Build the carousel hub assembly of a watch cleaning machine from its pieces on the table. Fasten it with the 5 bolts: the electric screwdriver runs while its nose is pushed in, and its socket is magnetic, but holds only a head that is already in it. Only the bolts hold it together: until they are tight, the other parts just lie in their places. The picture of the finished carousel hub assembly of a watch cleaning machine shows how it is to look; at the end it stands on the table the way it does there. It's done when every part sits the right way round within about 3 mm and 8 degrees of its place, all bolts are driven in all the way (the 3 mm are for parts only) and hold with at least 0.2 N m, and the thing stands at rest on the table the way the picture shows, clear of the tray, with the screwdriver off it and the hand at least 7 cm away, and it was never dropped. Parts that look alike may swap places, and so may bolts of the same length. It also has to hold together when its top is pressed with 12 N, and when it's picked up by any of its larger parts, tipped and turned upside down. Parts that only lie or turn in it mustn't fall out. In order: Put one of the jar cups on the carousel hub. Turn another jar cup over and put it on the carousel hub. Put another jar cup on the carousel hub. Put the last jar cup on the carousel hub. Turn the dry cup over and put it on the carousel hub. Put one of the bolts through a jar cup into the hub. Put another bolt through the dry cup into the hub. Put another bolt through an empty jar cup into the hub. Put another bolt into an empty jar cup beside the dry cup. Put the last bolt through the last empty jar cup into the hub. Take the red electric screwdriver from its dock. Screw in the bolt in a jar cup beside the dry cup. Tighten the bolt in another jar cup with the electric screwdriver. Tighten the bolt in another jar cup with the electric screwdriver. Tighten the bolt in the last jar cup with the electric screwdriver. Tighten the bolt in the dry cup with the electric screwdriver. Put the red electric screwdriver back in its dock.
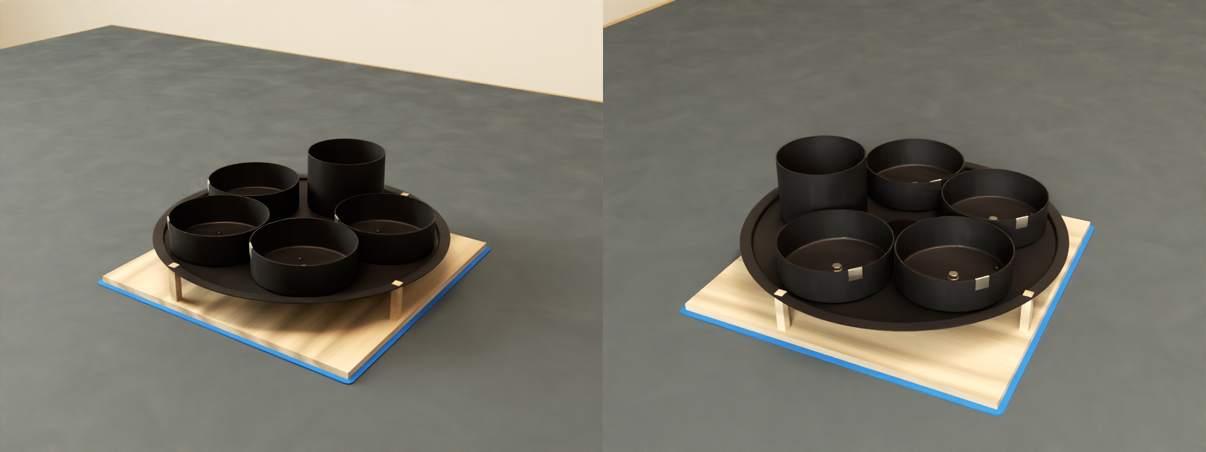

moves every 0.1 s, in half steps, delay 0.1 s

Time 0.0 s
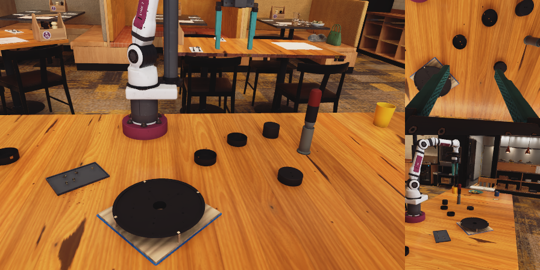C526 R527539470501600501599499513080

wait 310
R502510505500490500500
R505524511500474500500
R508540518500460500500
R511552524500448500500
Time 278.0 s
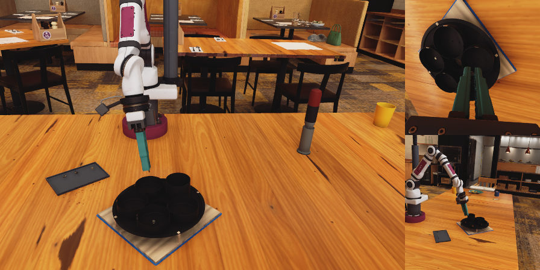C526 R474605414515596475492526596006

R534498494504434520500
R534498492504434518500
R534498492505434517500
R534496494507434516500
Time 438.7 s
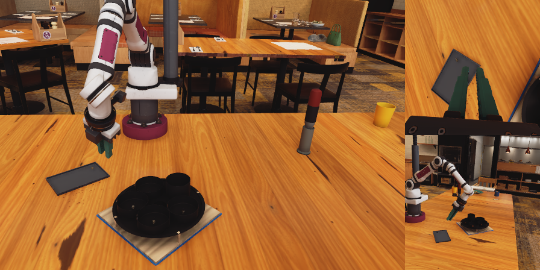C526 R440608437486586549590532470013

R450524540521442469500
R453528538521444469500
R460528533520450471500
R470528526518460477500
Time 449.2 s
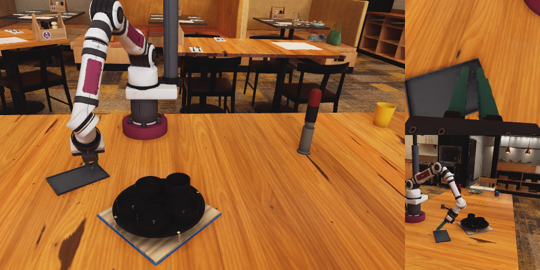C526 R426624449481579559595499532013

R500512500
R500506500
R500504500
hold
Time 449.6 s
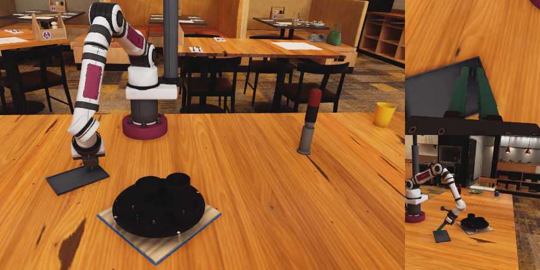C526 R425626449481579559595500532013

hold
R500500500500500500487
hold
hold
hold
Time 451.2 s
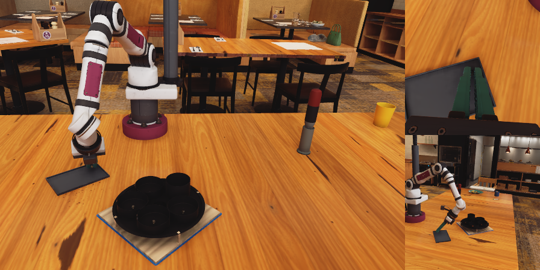C526 R425625449479579558594500535006

R499496498500460500500
R498496496500450500500
R497496497500446500500
R494496496500446500500
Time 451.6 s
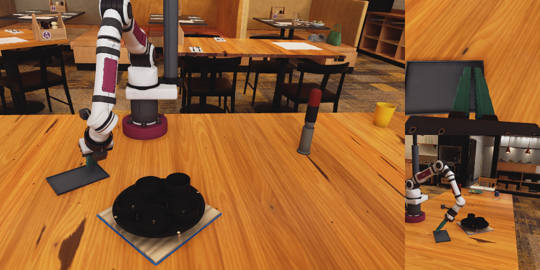C526 R425624448462579548578500562006

R497498497502446499500
R496498495502446499500
R496500495500446500500
R496502495500448500500
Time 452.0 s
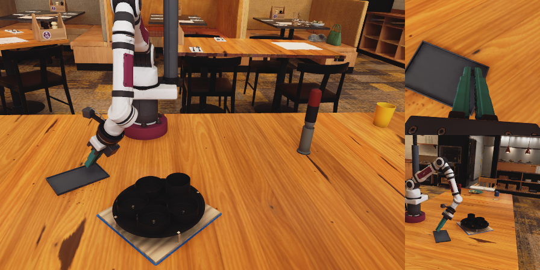C526 R424624448446579530548499588006

R497502497500448500500
R497504497500448500500
R501504497500456500500
R502506499500468500500
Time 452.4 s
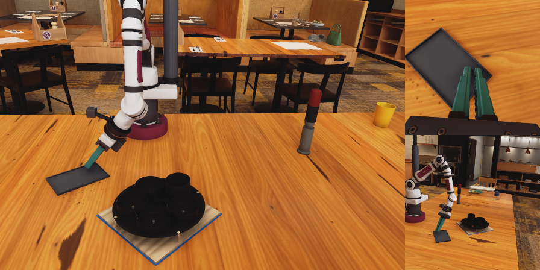C526 R423624447439579508511499599006

R500508500500482500500
R499512498500492500514
R500510500500498500507
R500504500
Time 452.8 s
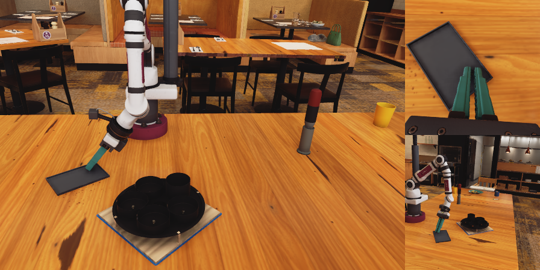C526 R423626447438579500499499600006

hold
hold
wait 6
R500498500
R502490499500500504500
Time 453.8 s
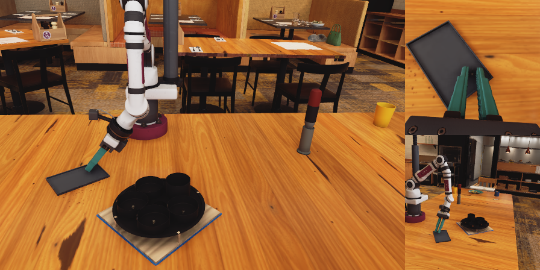C526 R424626447439579500499499600013

R504484498499500512500
R506482499499500522500
R513482501499500533500
R523486498502500543500
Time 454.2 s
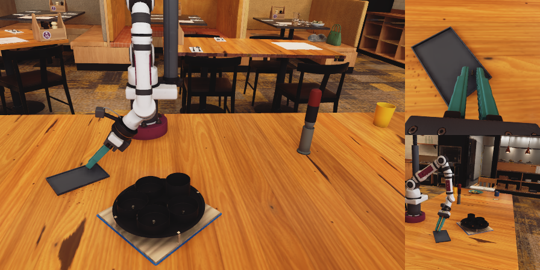C526 R425623447430571500499500600013

R530492498501500548500
R531496501499502547500
R529498502500500544500
R522500501500500535500
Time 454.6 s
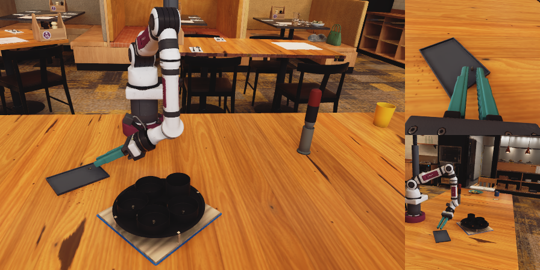C526 R431621447410544500500500600013

R515500500500500524500
R509500500499500513500
R506500499
R502500499501500502500
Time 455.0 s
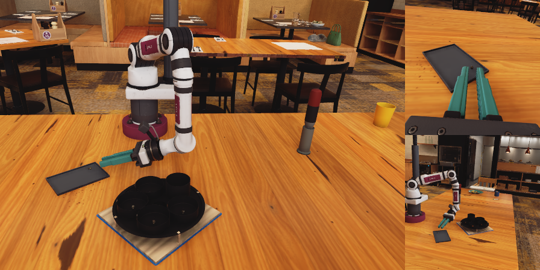C526 R434621447404529500500500600013

hold
hold
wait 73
R496504500
R485508500
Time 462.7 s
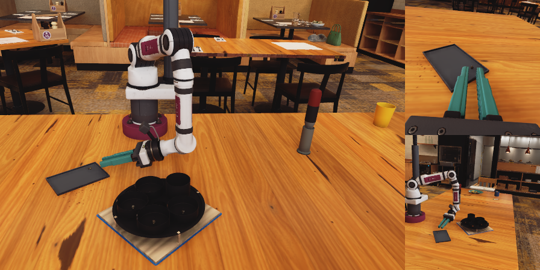C526 R434621447404528500500500600013

R476510500
R471512500
R471512500
R474510501
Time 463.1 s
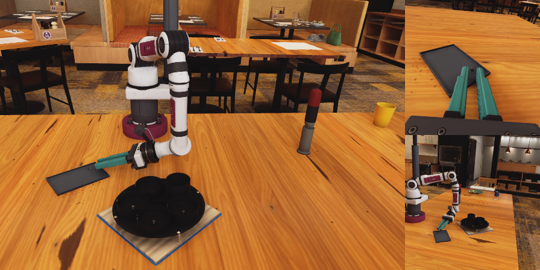C526 R429623447404528500500499600013

R478508501
R485506500
R491506500
hold
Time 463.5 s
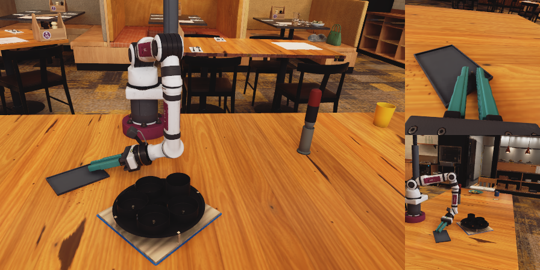C526 R424625447404528500500499600013

R500504500
hold
hold
hold
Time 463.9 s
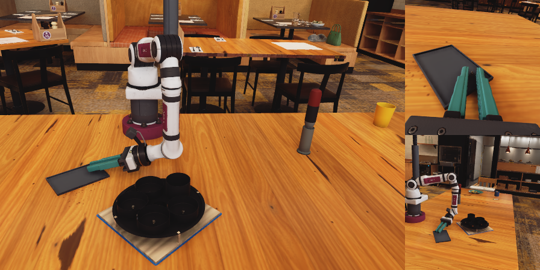C526 R424626447404528500500500600013

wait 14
R500502500499500498487
hold
hold
hold
